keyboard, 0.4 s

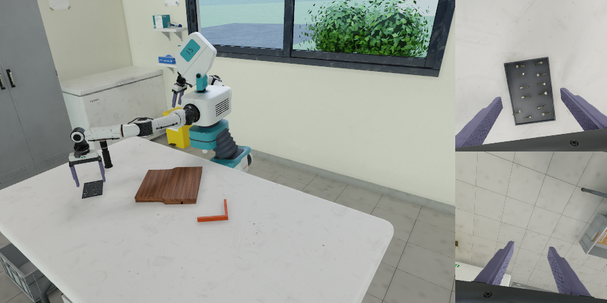R -418 731 2360, -30 94 16, -47 0 -88, 66. L -733 828 1419, 0 100 0, -95 0 -31, 114. Base. Camera 875, -2 44 90, 100 4 0

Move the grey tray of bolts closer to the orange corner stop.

L> d1 f27 s1
